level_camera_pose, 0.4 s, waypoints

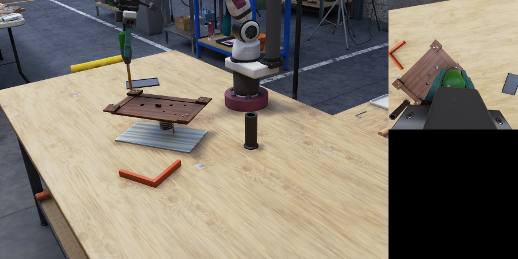R -253 388 1374, -19 98 -7, -31 1 95, 37. Camera 667, -3 45 89, 100 6 0
R437597594481598493469501595037

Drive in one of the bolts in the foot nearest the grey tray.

R437597594481598493469500595027
